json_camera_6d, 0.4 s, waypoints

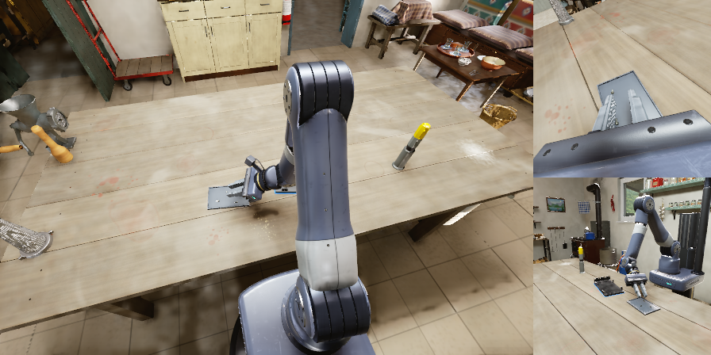R -123 44 782, -84 25 48, 9 -82 57, 24. Base. Camera 689, 0 -62 -78
{"arm": {"position": [-0.123, 0.044, 0.782], "rotation": [-0.537, -0.520, -0.664, 0.087, -0.818, 0.569], "gripper": 0.024}, "base": [0.000, 0.000, 0.000]}

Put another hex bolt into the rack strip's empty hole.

{"arm": {"position": [-0.166, 0.065, 0.783], "rotation": [-0.498, -0.563, -0.659, 0.065, -0.782, 0.620], "gripper": 0.027}, "base": [0.000, 0.000, 0.000]}
